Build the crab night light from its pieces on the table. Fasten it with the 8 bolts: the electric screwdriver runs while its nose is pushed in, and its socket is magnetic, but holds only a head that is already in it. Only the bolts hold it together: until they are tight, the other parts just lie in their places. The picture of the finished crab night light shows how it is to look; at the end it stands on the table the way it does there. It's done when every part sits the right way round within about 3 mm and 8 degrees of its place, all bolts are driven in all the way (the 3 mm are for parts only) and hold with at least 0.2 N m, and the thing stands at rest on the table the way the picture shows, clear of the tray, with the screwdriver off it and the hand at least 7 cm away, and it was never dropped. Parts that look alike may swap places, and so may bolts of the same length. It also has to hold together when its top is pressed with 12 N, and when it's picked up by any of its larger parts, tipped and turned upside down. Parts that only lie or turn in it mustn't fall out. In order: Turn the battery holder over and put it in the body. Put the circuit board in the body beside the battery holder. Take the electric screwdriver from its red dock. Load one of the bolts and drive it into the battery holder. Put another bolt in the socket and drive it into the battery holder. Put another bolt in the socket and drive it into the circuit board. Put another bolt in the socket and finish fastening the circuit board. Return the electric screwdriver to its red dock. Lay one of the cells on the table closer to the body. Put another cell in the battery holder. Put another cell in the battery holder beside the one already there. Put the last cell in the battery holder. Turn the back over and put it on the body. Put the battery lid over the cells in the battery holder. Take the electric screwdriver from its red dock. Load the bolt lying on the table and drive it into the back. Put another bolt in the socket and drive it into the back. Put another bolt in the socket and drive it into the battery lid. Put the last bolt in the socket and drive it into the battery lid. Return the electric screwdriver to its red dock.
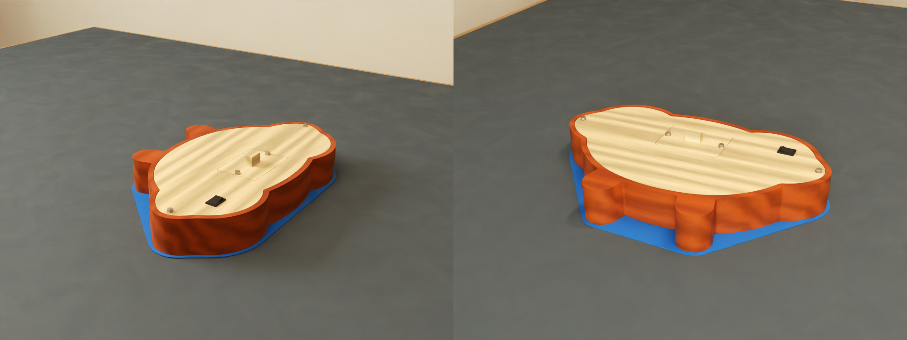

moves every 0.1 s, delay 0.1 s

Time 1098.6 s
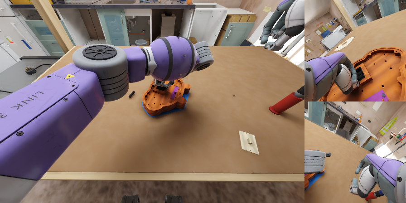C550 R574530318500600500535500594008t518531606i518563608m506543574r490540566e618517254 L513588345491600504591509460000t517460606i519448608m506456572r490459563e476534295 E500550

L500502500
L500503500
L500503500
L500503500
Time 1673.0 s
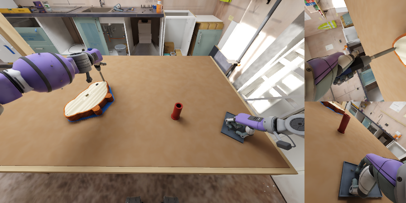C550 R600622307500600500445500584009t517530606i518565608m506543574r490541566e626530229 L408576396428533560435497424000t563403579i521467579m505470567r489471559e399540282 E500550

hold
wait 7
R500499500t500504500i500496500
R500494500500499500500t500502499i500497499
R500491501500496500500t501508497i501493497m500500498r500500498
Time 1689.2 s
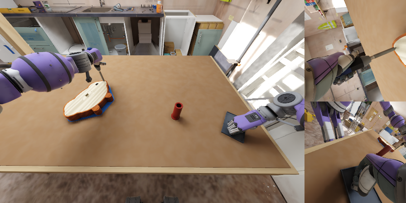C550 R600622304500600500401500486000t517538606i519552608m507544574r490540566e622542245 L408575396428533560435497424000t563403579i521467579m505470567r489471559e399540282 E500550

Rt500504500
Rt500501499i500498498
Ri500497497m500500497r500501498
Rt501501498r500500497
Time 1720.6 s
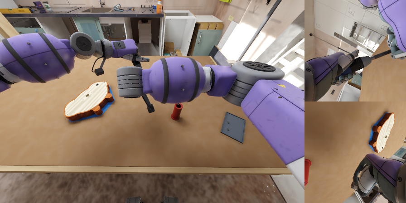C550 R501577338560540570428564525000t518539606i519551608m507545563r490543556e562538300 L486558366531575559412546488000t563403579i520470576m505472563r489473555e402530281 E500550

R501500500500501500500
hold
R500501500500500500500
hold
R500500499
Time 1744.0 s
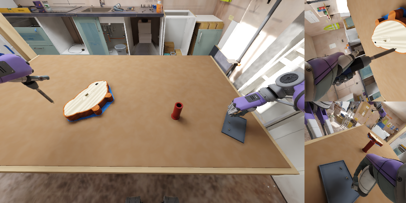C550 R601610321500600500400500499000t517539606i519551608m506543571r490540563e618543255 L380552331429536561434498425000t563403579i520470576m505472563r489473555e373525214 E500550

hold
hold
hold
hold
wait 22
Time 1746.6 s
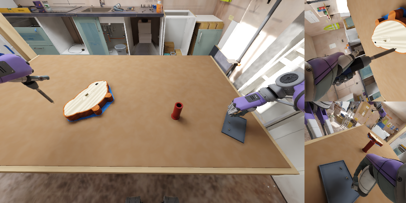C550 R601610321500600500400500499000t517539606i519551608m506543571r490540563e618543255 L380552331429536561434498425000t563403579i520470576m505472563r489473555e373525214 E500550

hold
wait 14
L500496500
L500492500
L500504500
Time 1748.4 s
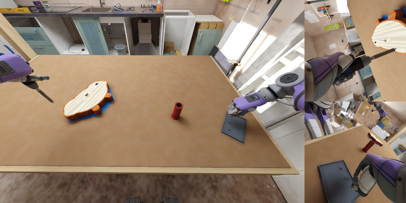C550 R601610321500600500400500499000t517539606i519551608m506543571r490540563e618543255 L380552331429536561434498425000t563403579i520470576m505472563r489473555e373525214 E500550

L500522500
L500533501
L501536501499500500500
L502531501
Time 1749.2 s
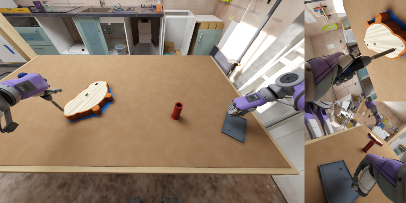C550 R600610321500600500400500499000t517539606i519551608m506543571r490540563e618543255 L380570332429536560434497425000t563403579i520470576m505472563r489473555e373527219 E500550

hold
hold
hold
hold
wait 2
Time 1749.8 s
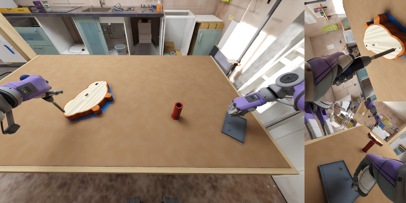C550 R601610321500600500400500499000t517539606i519551608m506543571r490540563e618543255 L381571332430537561434497425000t563403579i520470576m505472563r489473555e373527219 E500550

hold
hold
hold
hold
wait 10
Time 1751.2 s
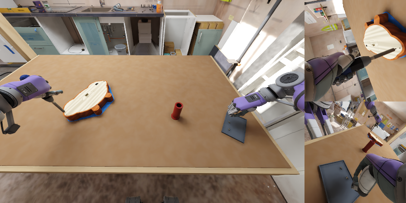C550 R601610321500600500400500499000t517539606i519551608m506543571r490540563e618543255 L380571332430537561434497425000t563403579i520470576m505472563r489473555e373527219 E500550

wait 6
L500500500
L500502500
L499504500
L499504499
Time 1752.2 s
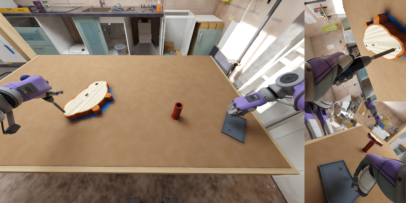C550 R601610321500600500400500499000t517539606i519551608m506543571r490540563e618543255 L380572332430537561434497425000t563403579i520470576m505472563r489473555e373527219 E500550

L499504499
hold
L500501500
hold
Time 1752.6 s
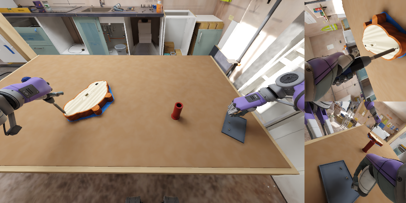C550 R601610321500600500400500499000t517539606i519551608m506543571r490540563e618543255 L380574332430537561434497425000t563403579i520470576m505472563r489473555e373527219 E500550

L500500500
L500501500
L500502500
L500503500
L500503499
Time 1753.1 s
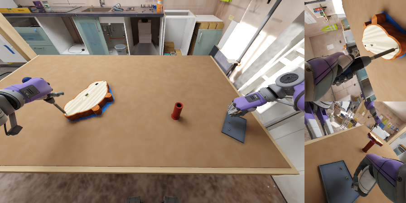C550 R601610321500600500400500499000t517539606i519551608m506543571r490540563e618543255 L380574332430537561434497425000t563403579i520470576m505472563r489473555e373528219 E500550

hold
hold
hold
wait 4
L500500500
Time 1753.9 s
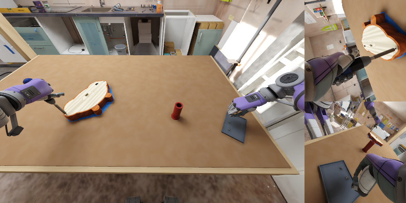C550 R601610321500600500400500499000t517539606i519551608m506543571r490540563e618543255 L380575332430537561434497425000t563403579i520470576m505472563r489473555e373528219 E500550

hold
hold
hold
hold
hold
hold
hold
hold
hold
hold
L501501500
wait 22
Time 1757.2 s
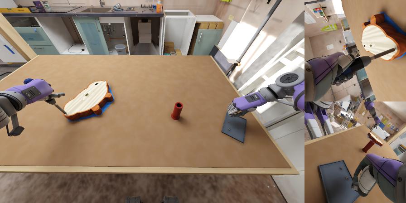C550 R601610321500600500400500499000t517539606i519551608m506543571r490540563e618543255 L380575332430537561434497425000t563403579i520470576m505472563r489473555e373528220 E500550

hold
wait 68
R500502497i500500499
R501507493t500496500i499506500m500500502r500500501
R501513491t500492501i499512500r500500502 L500499499
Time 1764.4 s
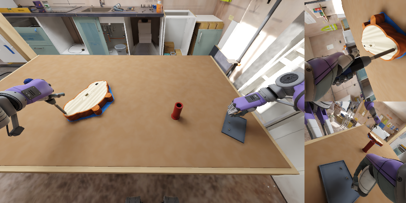C550 R600610320500600500400500499000t517539606i519551608m506543571r490540563e618543254 L380575332430537561434497425000t563403579i520470576m505472563r489473555e373528220 E500550

R500517492t500491501i498513501m500500502r500500503
R500516495m500500502
R500513498t500497500r500500501
R500511499
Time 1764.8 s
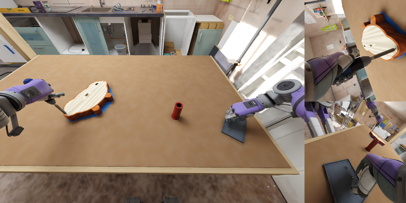C550 R601617317500600500400500499009t517530607i518564608m506543573r490540566e619545253 L380575332430537561434497425000t563403579i520470576m505472563r489473555e373528220 E500550

R501510500
R501508500
hold
hold
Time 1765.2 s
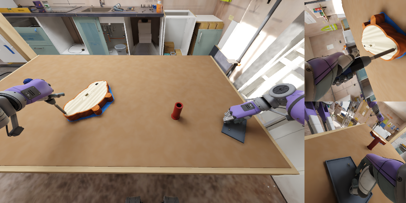C550 R601621317500600500400500499010t517529607i517565608m506543574r490540566e618547253 L380575332430537561434497425000t563403579i520470576m505472563r489473555e373528220 E500550

hold
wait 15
R500499500
R500498500
R502498500
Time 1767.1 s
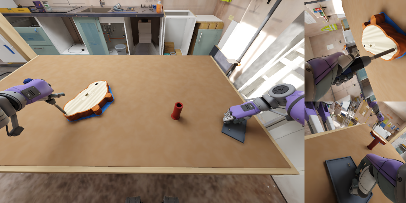C550 R601621317500600500400500499010t517529607i517565608m506543574r490540566e618547253 L380575332430537561434497425000t563403579i520470576m505472563r489473555e373528220 E500550

R504499500
R505500500
R505500500
R505500500
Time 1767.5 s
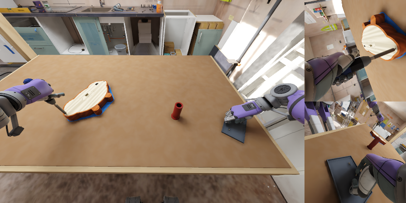C550 R602620317500600500400500499010t517529607i517565608m506543574r490540566e618547253 L380575332430537561434497425000t563403579i520470576m505472563r489473555e373528220 E500550

R505500500
R506500501
R506500501
R505500500
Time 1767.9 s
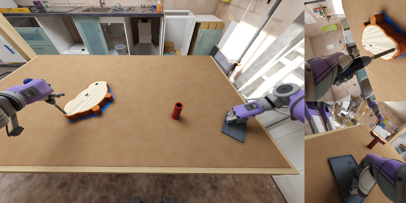C550 R605620317500600500400500499010t517529607i517565608m506543574r490540566e617547254 L380575332430537561434497425000t563403579i520470576m505472563r489473555e373528220 E500550

R504500499
hold
R501500500
hold
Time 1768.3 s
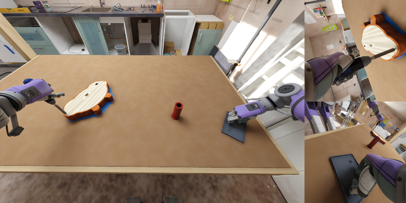C550 R606620317500600500400500499010t517529607i517565608m506543574r490540566e617547254 L380575332430537561434497425000t563403579i520470576m505472563r489473555e373528220 E500550

hold
hold
hold
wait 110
R500498500
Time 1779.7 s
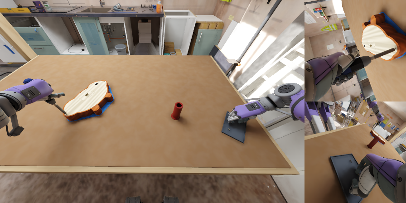C550 R606620317500600500400500499010t517529607i517565608m506543574r490540566e617547254 L380575332430537561434497425000t563403579i520470576m505472563r489473555e373528220 E500550

R499495499
R496493497
R491492493
R487492487
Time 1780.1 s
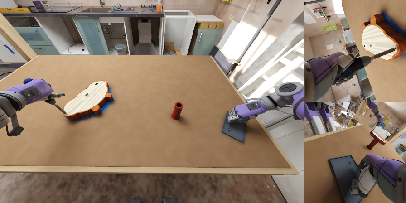C550 R605618316500600500400500499010t517529607i517565608m506543574r490540566e618546253 L380575332430537561434497425000t563403579i520470576m505472563r489473555e373528220 E500550

R481491482
R480493480
R484500484
R490507489
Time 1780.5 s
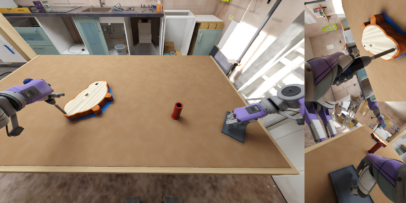C550 R597615309501600500400501499010t517529607i517565608m506543574r490540566e622542245 L380575332430537561434497425000t563403579i520470576m505472563r489473555e373528220 E500550

R496510496
R500511499
R500510500
R500508500
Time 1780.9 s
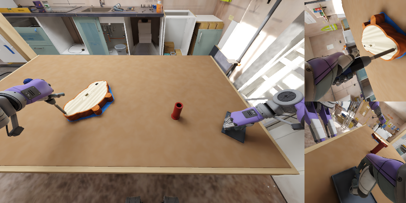C550 R596619307500600500400500499010t517529607i517565608m506543574r490540566e622542244 L380575332430537561434497425000t563403579i520470576m505472563r489473555e373528220 E500550

R500504500
hold
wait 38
R501500499
R503500499
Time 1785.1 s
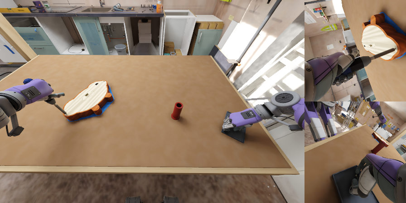C550 R596621307500600500400500499010t517529607i517565608m506543574r490540566e622543244 L380575332430537561434497425000t563403579i520470576m505472563r489473555e373528220 E500550

R505499499
R505500500
R505500501
R505500501
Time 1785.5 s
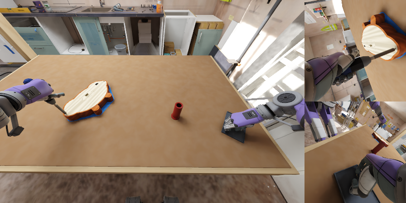C550 R597621307500600500400500499010t517529607i517565608m506543574r490540566e622543244 L380575332430537561434497425000t563403579i520470576m505472563r489473555e373528220 E500550

R505500500
R504500499
R505500499
R506500500
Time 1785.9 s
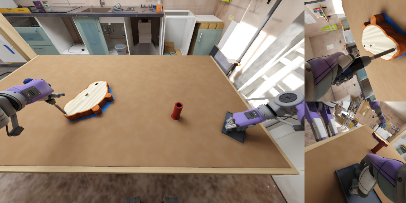C550 R599621307500600500400500499010t517529607i517565608m506543574r490540566e622543244 L380575332430537561434497425000t563403579i520470576m505472563r489473555e373528220 E500550

R504500500
hold
R501500500
hold
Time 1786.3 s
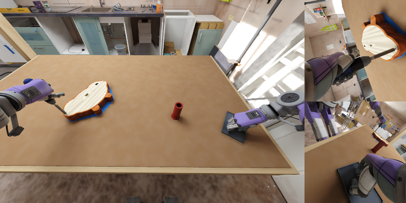C550 R601621307500600500400500499010t517529607i517565608m506543574r490540566e622543244 L380575332430537561434497425000t563403579i520470576m505472563r489473555e373528220 E500550

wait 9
R500500500
hold
hold
hold
hold
hold
hold
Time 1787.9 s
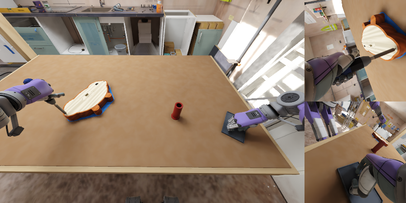C550 R601621307500600500400500499010t517529607i517565608m506543574r490540566e622543244 L380575332430537561434497425000t563403579i520470576m505472563r489473555e373528220 E500550

hold
hold
R500500500
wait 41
R499497500
R498493501t500502500i500497500
R495492502t500502499i500498499
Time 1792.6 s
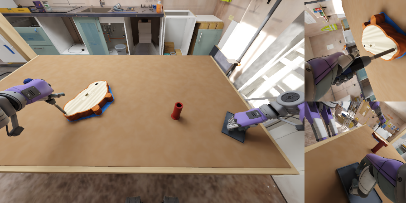C550 R601620307500600500400500499010t517529607i517565608m506543574r490540566e622543244 L380575332430537561434497425000t563403579i520470576m505472563r489473555e373528220 E500550

R490492502t500506498i501494497m500500498r500500498
R485492504t501512495i502489494m500500497r500500497
R482492505t502515493i503486493m500500497r500500497e500496504
R483493504m500500497r500500497
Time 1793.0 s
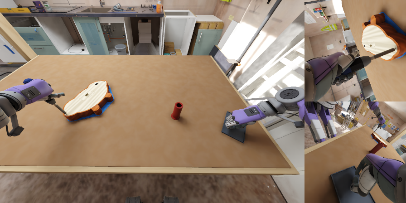C550 R596616308500600500400500499000t518538603i519556604m506543572r490540564e622542244 L380575332430537561434497425000t563403579i520470576m505472563r489473555e373528220 E500550

R488495503t501506498i501495499m500500497r500500497
R494497502t499493503i498507505m500500503r500500503
R497499501500500501500t499492504
hold
